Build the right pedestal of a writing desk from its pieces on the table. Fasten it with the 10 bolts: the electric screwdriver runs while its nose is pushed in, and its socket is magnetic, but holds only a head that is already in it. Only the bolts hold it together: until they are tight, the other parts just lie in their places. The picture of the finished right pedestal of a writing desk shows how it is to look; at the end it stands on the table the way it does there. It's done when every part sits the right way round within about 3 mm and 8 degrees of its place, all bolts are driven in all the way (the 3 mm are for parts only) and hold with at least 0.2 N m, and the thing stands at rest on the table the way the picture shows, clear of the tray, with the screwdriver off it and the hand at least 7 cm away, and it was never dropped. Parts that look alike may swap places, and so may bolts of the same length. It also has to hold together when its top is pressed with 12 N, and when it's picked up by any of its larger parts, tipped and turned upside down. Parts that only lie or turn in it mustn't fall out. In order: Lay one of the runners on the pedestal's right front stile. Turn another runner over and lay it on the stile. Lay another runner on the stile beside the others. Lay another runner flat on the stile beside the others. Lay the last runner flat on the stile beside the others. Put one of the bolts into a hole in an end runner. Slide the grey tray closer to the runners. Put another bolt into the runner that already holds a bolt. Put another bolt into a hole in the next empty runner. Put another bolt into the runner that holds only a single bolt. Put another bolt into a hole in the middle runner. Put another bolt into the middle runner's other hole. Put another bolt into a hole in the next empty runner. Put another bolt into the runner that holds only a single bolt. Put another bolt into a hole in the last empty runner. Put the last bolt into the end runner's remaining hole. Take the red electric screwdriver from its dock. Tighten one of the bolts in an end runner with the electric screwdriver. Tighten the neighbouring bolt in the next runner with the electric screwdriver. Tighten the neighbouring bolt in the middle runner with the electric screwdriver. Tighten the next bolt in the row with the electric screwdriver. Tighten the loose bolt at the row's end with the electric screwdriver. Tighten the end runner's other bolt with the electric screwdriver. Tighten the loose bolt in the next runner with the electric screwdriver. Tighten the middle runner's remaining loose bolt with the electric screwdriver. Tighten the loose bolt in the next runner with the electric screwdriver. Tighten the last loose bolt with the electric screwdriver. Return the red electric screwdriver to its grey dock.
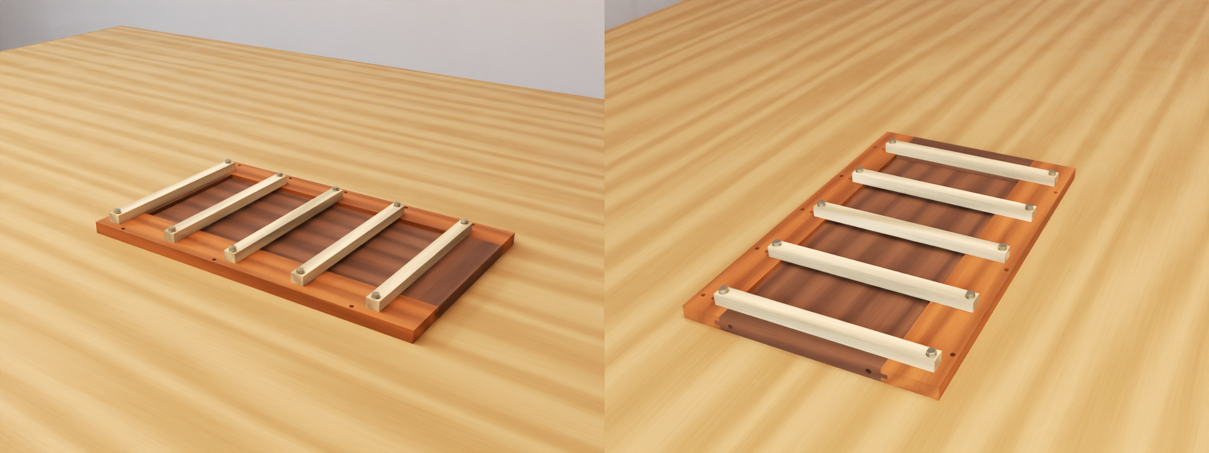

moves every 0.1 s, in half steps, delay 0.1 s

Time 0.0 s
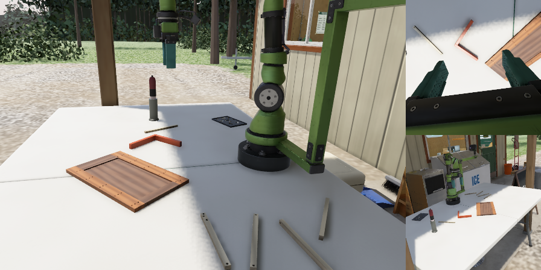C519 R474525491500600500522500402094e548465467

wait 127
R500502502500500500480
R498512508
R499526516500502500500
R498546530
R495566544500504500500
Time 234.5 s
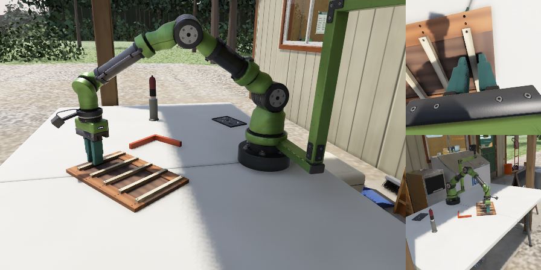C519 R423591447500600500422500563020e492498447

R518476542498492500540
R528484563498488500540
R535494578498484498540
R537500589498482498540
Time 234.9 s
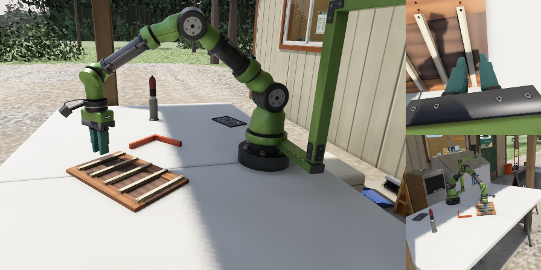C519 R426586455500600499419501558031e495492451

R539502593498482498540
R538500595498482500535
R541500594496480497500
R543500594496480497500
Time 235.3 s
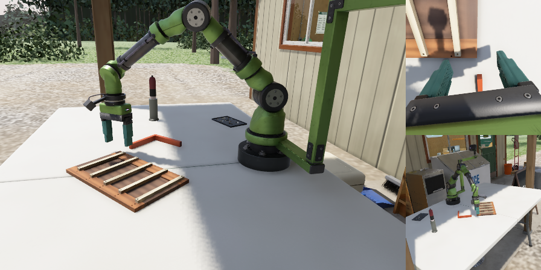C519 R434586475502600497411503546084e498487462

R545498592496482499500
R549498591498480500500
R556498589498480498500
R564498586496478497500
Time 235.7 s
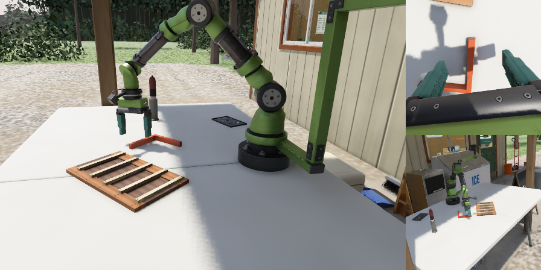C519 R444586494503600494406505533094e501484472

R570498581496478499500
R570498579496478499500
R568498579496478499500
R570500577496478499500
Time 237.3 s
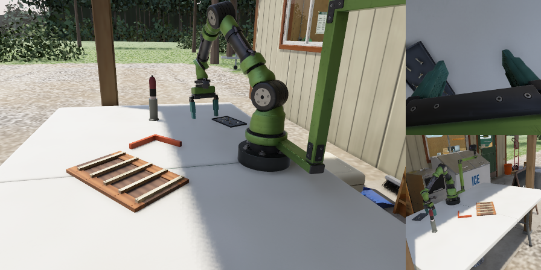C519 R508586556509598485406504465094e516485503

R588500552496478499500e495530536
R579498546496478501500e495530534
R568498536496482501500e498528530
R546500525498488502500
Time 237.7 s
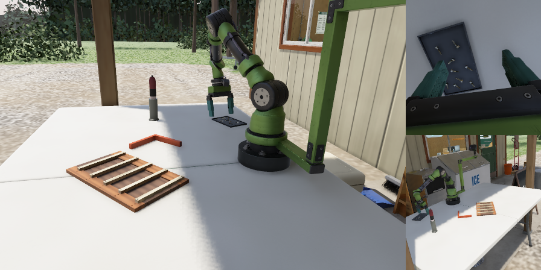C519 R527586567511598483413501451094e515491510

R527502518498492500500e499514514
R513500509
R504500503
hold
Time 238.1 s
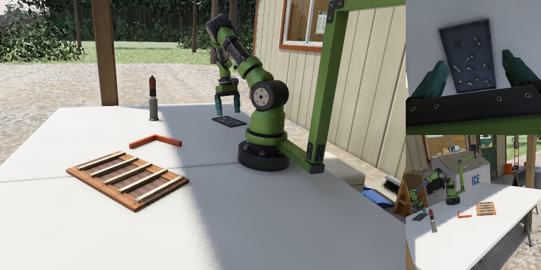C519 R534586571512598481416500445094e515494513

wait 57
R500500500500500500460
R500500500504506501460e491504496
R500502500508514502460e480506490
R502502502514530503500e470512486
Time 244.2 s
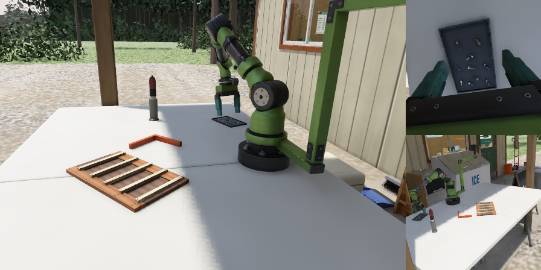C519 R534586571512598482415500447094e515494513

R505502505519546506460e471508482
R507502507526560505460
R508502510530570504460
R506504509532574502460e478494469
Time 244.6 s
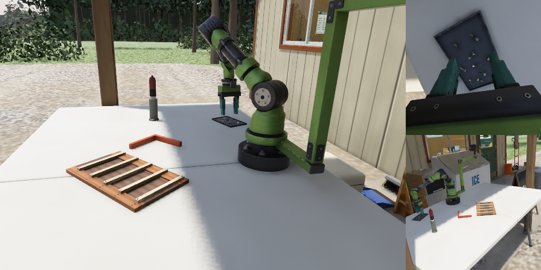C519 R534586572505600494403503476054e509496509

R506504509533574498471
R506502509532574494500
R508502510529574489500
R508504510527574485500
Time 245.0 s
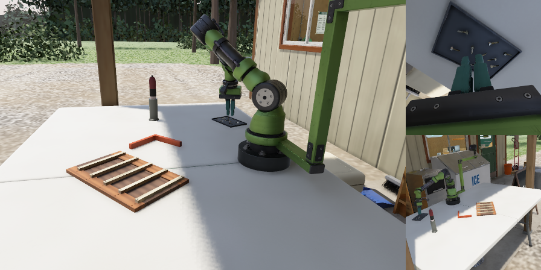C519 R536587574508599515405503531010e501497502

R506504511526576481500e425594469
R506504511523576478500
R506502511521574476500
R508504510518574473500
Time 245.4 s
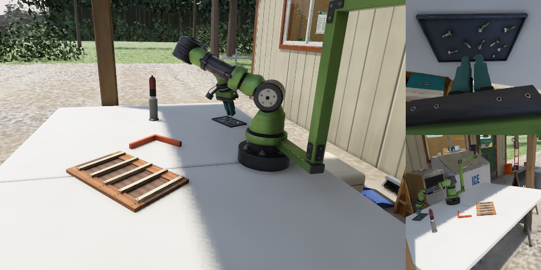C519 R537588576532592522437504578010e487515496

R509504508512576470500e490610529
R509504508506576469500
R508506510504574468500
R508506510502566470500
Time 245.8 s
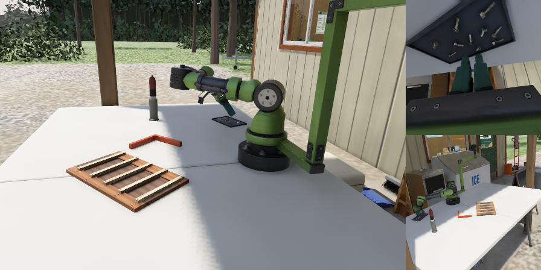C519 R539588579560580504488504599010e484538501

R507506507501556474500
R505504505500540480500
R502506502500524488500
R500504502499510494500
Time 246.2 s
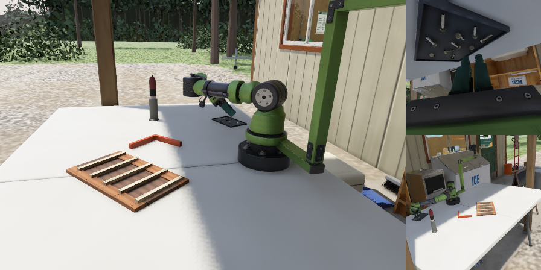C519 R541589580571566477530501595010e494546516

R500502500
R500500500500500500500
hold
hold
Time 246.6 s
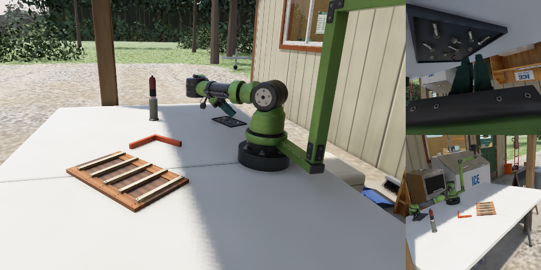C519 R541589581572564474535500594010e496547518

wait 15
R500502498
R500502498498500500500
R500504498
R500508500
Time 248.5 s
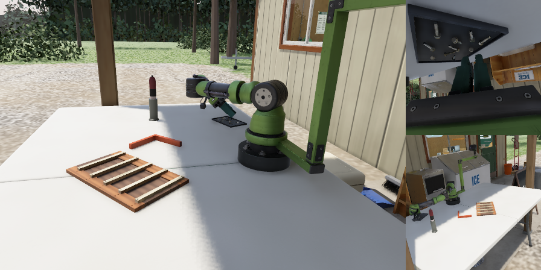C519 R541590580572564473535500594010e496547518

R500510500
R500508500
R500508500
R500508500
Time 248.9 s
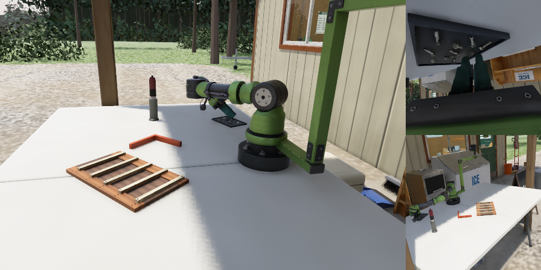C519 R541591580572564473535500594010e496548518

R500510500
R500510500500500500490
hold
R500500500
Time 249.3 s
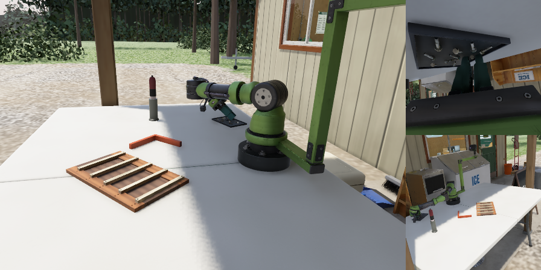C519 R541593580572564473534500594010e496548518

hold
hold
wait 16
R500496500
R500492500
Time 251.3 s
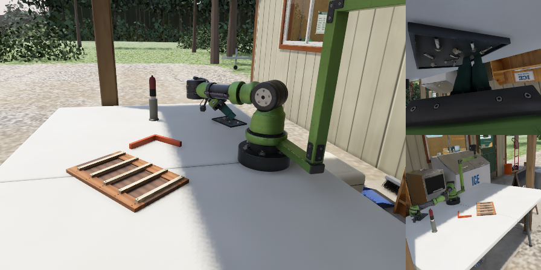C519 R541593580572564473535500594006e497548518

R498484498500498500500
R493476495498496502500
R479474484493490505500
R463478470486484509500
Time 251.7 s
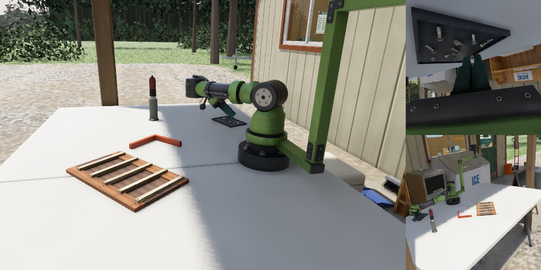C519 R540590580572564474533501594006e495546517

R443486456479474512500
R429494447473468515500
R420498441470462517500
R418498439470460517500e463468428
